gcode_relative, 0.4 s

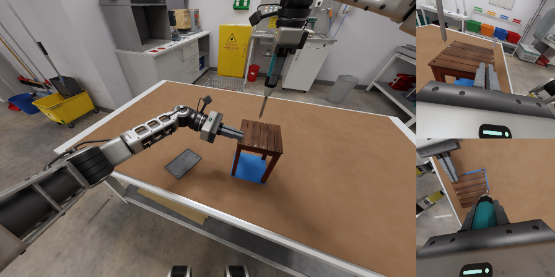R 549 -195 372, 0 0 -100, 96 -27 0, 34. L 465 -105 213, -29 -94 -17, -96 29 0, 6. Base. Head 0 44. Camera 122 0 530, 72 0 -70, 0 -100 0

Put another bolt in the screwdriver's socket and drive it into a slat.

T1 G91 G1 X1.5 Y0.7 Z-2.4 A0.0 B0.0 C0.0 S1.1
T2 G91 G1 X1.2 Y5.8 Z7.3 A0.0 B0.0 C0.0 S7.9
